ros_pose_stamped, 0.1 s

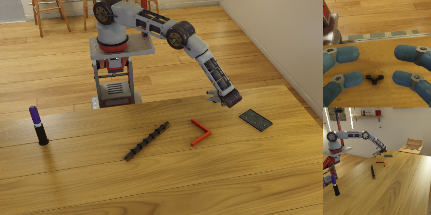R 510 522 46, -82 8 -56, 9 100 0, 39, tips 18 -28 131, 18 28 131, -18 27 131, -18 -27 131. Base. Camera 1806 -79 1125, -75 17 -64, 21 98 1
pose: {position: {x: 0.5098, y: 0.5215, z: 0.0455}, orientation: {x: -0.038, y: -0.883, z: -0.023, w: 0.467}}
gripper: {position: 0.0393}
thumb: {thumb_x: 0.0184, thumb_y: -0.0275, thumb_z: 0.1307}
index: {index_x: 0.0184, index_y: 0.0277, index_z: 0.1311}
middle: {middle_x: -0.0184, middle_y: 0.0273, middle_z: 0.1305}
ring: {ring_x: -0.0184, ring_y: -0.0268, ring_z: 0.1309}
base: {forward: 0.0000, left: 0.0000, turn_left: 0.000}

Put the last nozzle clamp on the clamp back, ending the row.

pose: {position: {x: 0.5094, y: 0.5213, z: 0.0418}, orientation: {x: -0.040, y: -0.883, z: -0.024, w: 0.467}}
gripper: {position: 0.0394}
index: {index_x: 0.0184, index_y: 0.0278, index_z: 0.1310}
middle: {middle_x: -0.0184, middle_y: 0.0270, middle_z: 0.1306}
ring: {ring_x: -0.0184, ring_y: -0.0271, ring_z: 0.1310}
